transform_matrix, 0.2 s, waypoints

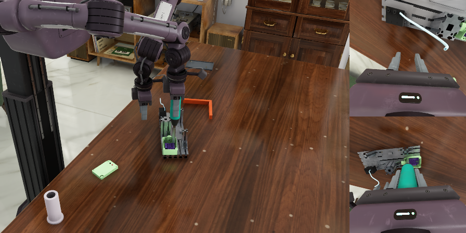R 489 53 180, 1 0 -100, 43 -90 1, 36. L 328 128 80, -3 4 -100, 55 -83 -5, 38. Base. Camera 859 -998 873, -28 79 -54, 93 36 4
right matrix: 0.901 0.433 0.006 0.489 0.433 -0.901 -0.003 0.053 0.005 0.005 -1.000 0.180; gripper: 0.036
left matrix: 0.833 0.552 -0.034 0.328 0.553 -0.832 0.040 0.128 -0.006 -0.052 -0.999 0.080; gripper: 0.038
base: 0.000 0.000 0.000

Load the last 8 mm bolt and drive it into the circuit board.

right matrix: 0.901 0.433 0.007 0.489 0.433 -0.901 -0.005 0.053 0.004 0.008 -1.000 0.179; gripper: 0.026
left matrix: 0.834 0.551 -0.034 0.328 0.552 -0.833 0.040 0.128 -0.006 -0.052 -0.999 0.080
